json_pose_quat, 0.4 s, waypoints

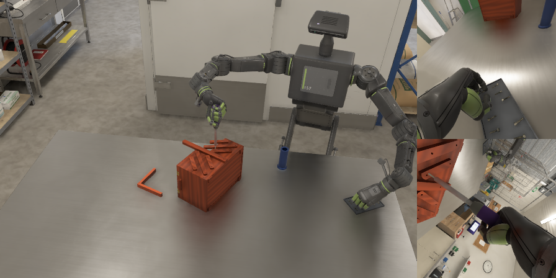R 694 -343 1138, 96 15 -23, -19 96 -18, 0, tips 35 62 103, 20 35 71, 6 34 70, -9 31 65, -21 38 55. L 551 288 783, -22 -18 -96, -63 78 0, 0, tips 18 -35 106, 19 -58 108, 7 -43 74, -10 -40 66, -22 -39 60. Base. Camera 1996 96 2090, -76 -27 -60, -34 94 1
{"right": {"position": [0.694, -0.343, 1.138], "rotation": [0.619, -0.133, 0.774, -0.010], "gripper": 0.000, "thumb": [0.035, 0.062, 0.103], "index": [0.020, 0.035, 0.071], "middle": [0.006, 0.034, 0.070], "ring": [-0.009, 0.031, 0.065], "little": [-0.021, 0.038, 0.055]}, "left": {"position": [0.551, 0.288, 0.783], "rotation": [0.138, 0.331, -0.932, 0.050], "gripper": 0.000, "thumb": [0.018, -0.035, 0.106], "index": [0.019, -0.058, 0.108], "middle": [0.007, -0.043, 0.074], "ring": [-0.010, -0.040, 0.066], "little": [-0.022, -0.039, 0.060]}, "base": [0.000, 0.000, 0.000]}

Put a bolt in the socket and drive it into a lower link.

{"right": {"position": [0.700, -0.342, 1.136], "rotation": [0.618, -0.133, 0.775, -0.010], "thumb": [0.034, 0.064, 0.103], "index": [0.021, 0.044, 0.058], "middle": [0.005, 0.043, 0.058], "ring": [-0.010, 0.043, 0.052], "little": [-0.020, 0.038, 0.055]}, "left": {"gripper": 0.001, "ring": [-0.010, -0.040, 0.065]}}
